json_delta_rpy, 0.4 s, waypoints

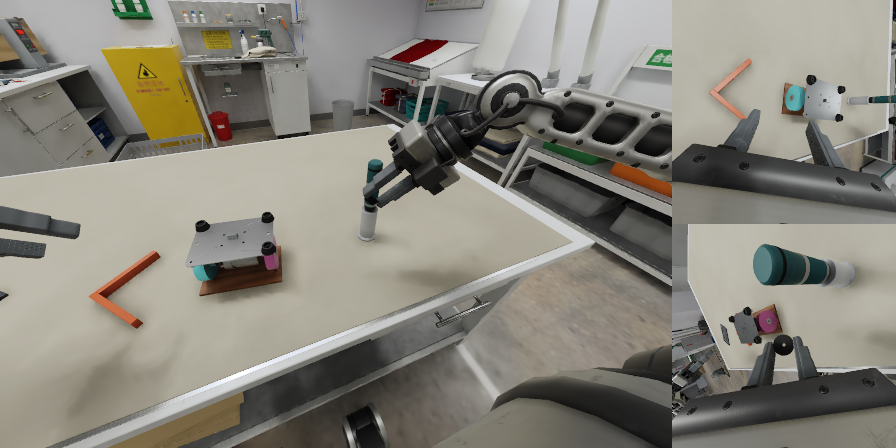R 404 -214 188, 32 59 -74, -17 -73 -66, 26. L 447 254 203, 35 -48 -80, -24 -87 42, 65. Base. Head -21 42. Camera 119 -30 416, 70 -26 -67, -35 -94 0

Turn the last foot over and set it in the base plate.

{"right": {"position": {"x": 39.1, "y": 76.6, "z": 43.8}, "rotation": {"roll": 16.6, "pitch": 23.0, "yaw": -12.5}, "grip": 0.15}, "left": {"position": {"x": 24.2, "y": -54.9, "z": 11.1}, "rotation": {"roll": -32.6, "pitch": 8.1, "yaw": -2.3}}}
